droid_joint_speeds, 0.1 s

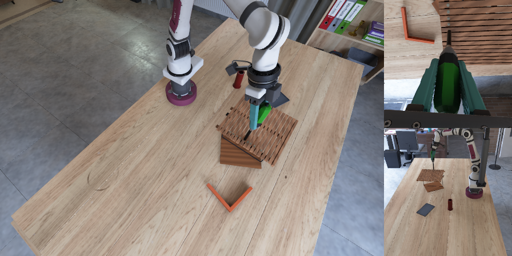R joints 23 13 90 -15 71 -34, 417 -161 307, 29 -5 -96, 18 98 0, 31. Camera 410 -489 725, -28 41 -87, 82 57 0

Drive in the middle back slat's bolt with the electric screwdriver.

[0.00, 0.00, 0.00, 0.00, 0.00, 0.00, 1.00]
